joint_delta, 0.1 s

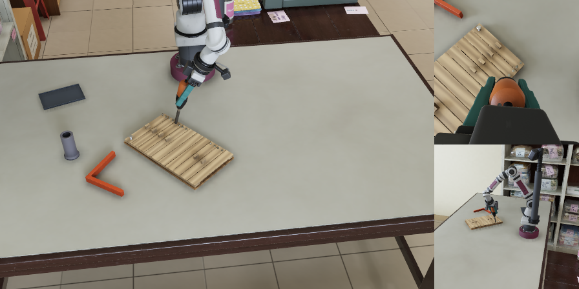R joints -8 28 113 -52 67 113, 334 -64 132, -13 -48 -87, -98 18 5, 37. Camera 1654 -99 1130, -73 8 -67, 12 99 -1

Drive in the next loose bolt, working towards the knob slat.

R452545462449571535490
